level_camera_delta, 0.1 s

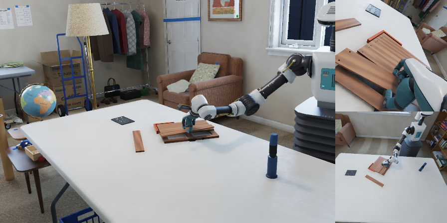R 79 660 1757, -12 99 -3, -30 0 96, 25, tips 17 20 107, 17 74 107, 6 45 63, -10 43 56, -22 42 51. Base. Camera 692, -1 29 96, 100 4 0

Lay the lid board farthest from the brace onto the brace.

R502501498500500500485t501511497i502490497m500500501r500500500l501499501 B500500500
